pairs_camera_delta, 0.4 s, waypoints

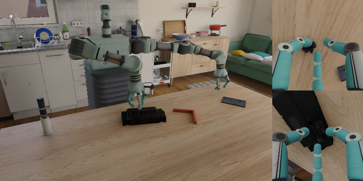R 11 82 1078, 9 91 40, -72 34 -60, 41, tips 0 -28 147, 25 14 146, -24 14 147. L 663 -33 1513, 18 92 35, 93 -4 -36, 29, tips 0 23 147, 19 -11 146, -20 -11 147. Base. Camera 625, -1 -91 -41

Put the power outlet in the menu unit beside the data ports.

R: position x=+0 y=+0 z=+0 grip=+1 thumb thumb_x=+0 thumb_y=+0 thumb_z=+0 index index_x=+0 index_y=+0 index_z=+0 middle middle_x=+0 middle_y=+0 middle_z=+0 | L: position x=+1 y=+13 z=+7 rotation rx=+0.1 ry=+0.0 rz=-0.1 grip=+1 thumb thumb_x=+0 thumb_y=+0 thumb_z=+0 index index_x=+0 index_y=+0 index_z=+0 middle middle_x=+0 middle_y=+0 middle_z=+0 | base forward=+0 left=+0 turn_left=+0.0
